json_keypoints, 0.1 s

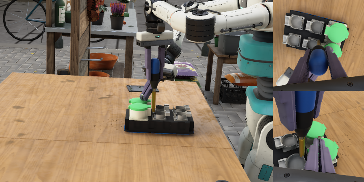R 486 135 868, 33 74 -59, 92 -40 1, 3. L 451 148 955, -6 -1 -100, 88 46 -5, 36. Base. Camera 337 1789 1363, 10 -96 -27, -99 -12 6
{"right": {"points": [446.1, 46.5, 939.2, 475.1, 139.5, 868.4, 495.9, 130.4, 868.5]}, "left": {"points": [457.7, 149.5, 1075.1, 475.9, 161.2, 953.8, 426.2, 135.1, 956.9]}, "base": [0.0, 0.0, 0.000]}

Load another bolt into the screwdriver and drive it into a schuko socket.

{"right": {"points": [443.8, 45.3, 920.7, 472.6, 134.5, 845.1, 490.9, 126.4, 845.1]}, "left": {"points": [453.1, 148.8, 1080.2, 468.2, 158.9, 959.4, 427.3, 137.3, 961.3]}, "base": [-0.1, 0.0, 0.000]}
